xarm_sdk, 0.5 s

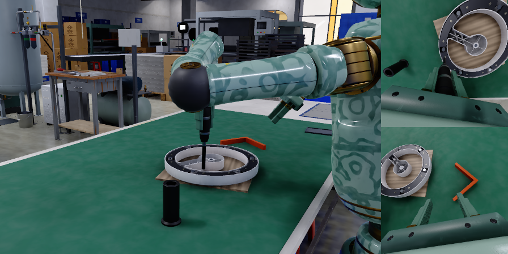R 489 -132 136, 45 45 -77, 71 -71 0, 60. L 436 292 188, 0 1 -100, 1 -100 -1, 29. Base. Camera -213 941 417, 71 -66 -25, -67 -74 1
right.set_servo_cartesian([489.1, -132.2, 136.1, -179.8, -39.8, 44.7])
right.set_gripper_position(464)
left.set_servo_cartesian([435.8, 291.8, 188.2, -179.6, 0.0, 0.3])
left.set_gripper_position(226)
base.move(0.0, 0.0, 0.0)

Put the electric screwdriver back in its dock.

right.set_servo_cartesian([488.6, -132.6, 136.0, -179.8, -39.8, 44.7])
left.set_servo_cartesian([396.7, 375.8, 237.6, -179.8, -0.1, 15.9])
left.set_gripper_position(149)
base.move(-0.1, 0.0, 0.0)
